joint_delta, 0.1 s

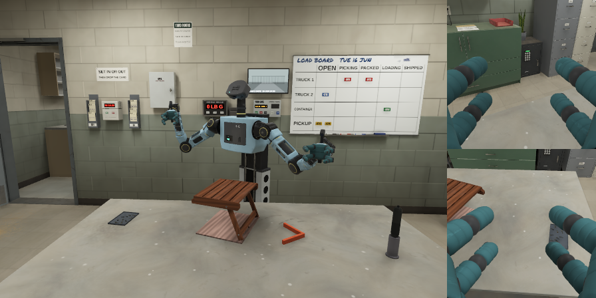R joints 28 44 28 126 93 -91 82, 442 -271 499, 66 67 -34, 71 -70 0, 45, tips 18 -31 131, 19 31 131, -19 31 131, -19 -31 131. L joints -5 46 61 88 83 -47 49, 444 721 418, 97 26 0, 26 -97 0, 56, tips 19 36 131, 19 -36 131, -19 -36 131, -19 36 131. Torso joints 718. Base. Camera 1414 1168 625, -70 -69 -18, -70 71 0

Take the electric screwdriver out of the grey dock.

R500500501500500500500501t500500500i500500500m500500500r500500500 L500500501501500500500501t500501500i500501500m500500500r500501500 B460541530
